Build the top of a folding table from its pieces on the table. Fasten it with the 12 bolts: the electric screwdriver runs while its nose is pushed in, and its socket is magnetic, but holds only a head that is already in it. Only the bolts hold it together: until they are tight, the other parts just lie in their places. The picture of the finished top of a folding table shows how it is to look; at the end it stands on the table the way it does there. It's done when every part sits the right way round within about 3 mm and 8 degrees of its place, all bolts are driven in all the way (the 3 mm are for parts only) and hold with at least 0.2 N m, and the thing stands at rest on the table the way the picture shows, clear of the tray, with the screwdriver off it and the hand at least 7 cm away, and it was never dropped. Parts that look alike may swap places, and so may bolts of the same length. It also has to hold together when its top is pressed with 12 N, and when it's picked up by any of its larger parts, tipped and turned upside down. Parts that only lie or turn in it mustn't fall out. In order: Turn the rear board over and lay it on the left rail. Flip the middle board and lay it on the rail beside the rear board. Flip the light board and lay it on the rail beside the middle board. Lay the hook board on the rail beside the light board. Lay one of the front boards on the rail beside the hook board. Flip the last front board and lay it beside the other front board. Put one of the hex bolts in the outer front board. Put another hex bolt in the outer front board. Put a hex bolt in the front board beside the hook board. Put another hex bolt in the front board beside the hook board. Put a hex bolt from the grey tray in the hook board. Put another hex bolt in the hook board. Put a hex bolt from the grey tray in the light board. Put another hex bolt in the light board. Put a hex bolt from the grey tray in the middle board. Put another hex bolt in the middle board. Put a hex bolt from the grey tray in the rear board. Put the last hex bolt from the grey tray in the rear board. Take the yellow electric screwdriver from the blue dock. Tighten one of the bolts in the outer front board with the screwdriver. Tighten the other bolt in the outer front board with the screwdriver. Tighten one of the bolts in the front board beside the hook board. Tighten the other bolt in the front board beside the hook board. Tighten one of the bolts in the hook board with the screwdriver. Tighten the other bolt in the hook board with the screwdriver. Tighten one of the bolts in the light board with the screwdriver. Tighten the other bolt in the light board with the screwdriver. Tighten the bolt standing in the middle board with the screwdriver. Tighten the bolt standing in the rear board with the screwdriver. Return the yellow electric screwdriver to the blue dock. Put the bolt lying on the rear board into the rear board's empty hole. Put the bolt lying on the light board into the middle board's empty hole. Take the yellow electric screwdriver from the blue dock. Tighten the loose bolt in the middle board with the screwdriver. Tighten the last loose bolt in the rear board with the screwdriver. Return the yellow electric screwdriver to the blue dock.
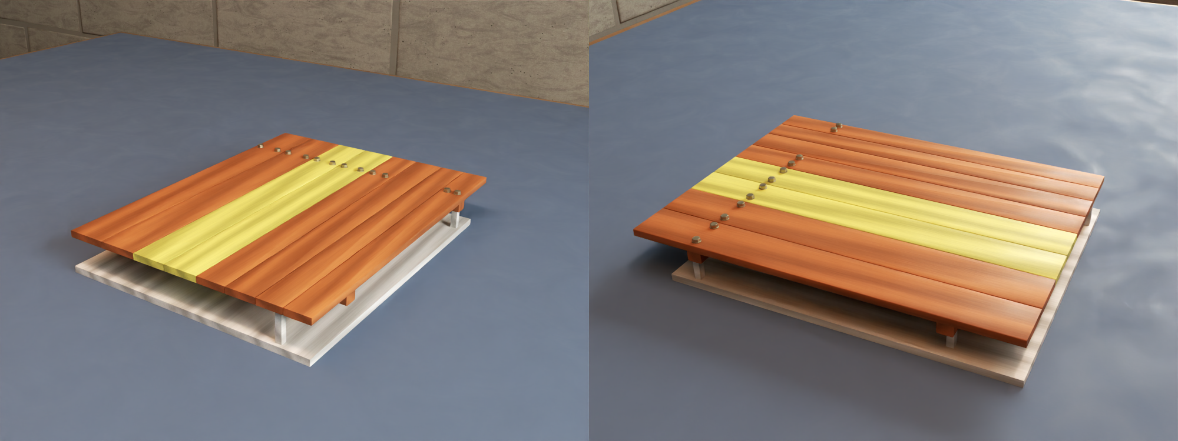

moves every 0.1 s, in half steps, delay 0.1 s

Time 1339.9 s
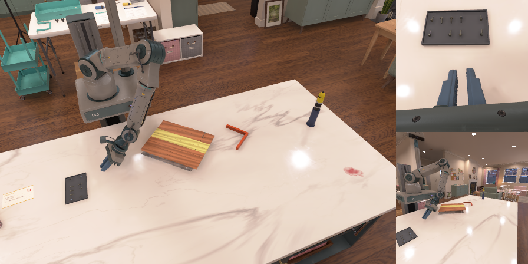C545 R382747437434569472459498591012e450632490

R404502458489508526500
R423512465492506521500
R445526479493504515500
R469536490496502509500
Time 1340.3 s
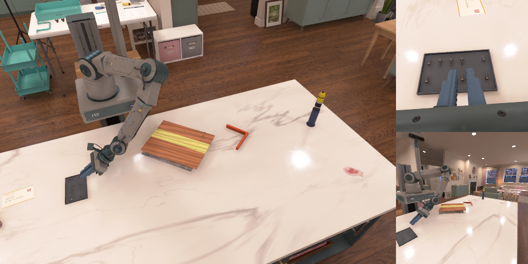C545 R362748429421554472465499594012e452649483

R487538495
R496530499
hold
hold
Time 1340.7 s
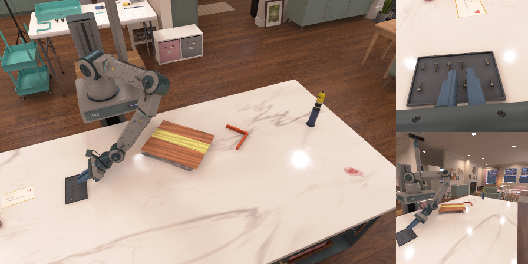C545 R358755427418550472466499594012e452660481

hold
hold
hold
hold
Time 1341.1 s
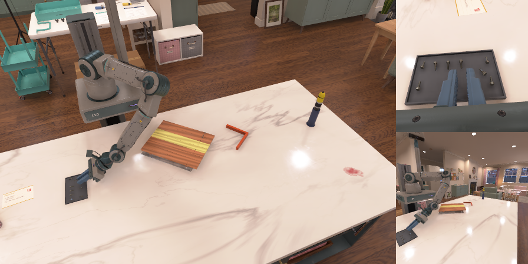C545 R358755427418550471466499594012e452660481

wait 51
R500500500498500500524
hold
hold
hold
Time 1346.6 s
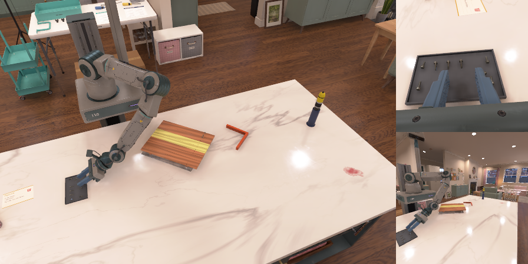C545 R358755427418550471466500594036e452661481

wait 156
R500500500500502500492
R501502494500504500500
R505504487500506498492
R508506481500506498500
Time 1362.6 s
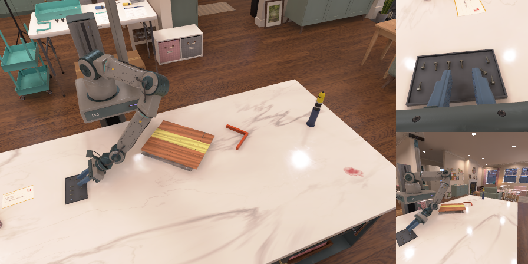C545 R358755427418550473468499595020e451660480

R508504481502508498492
R506504481502508498500
R503504482500508498500
R502502490
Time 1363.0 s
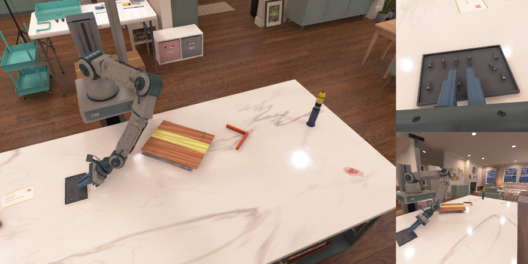C545 R359756423417552478473499596012e446656474

hold
hold
R500500500
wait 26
R500502500
R500506498500500502500
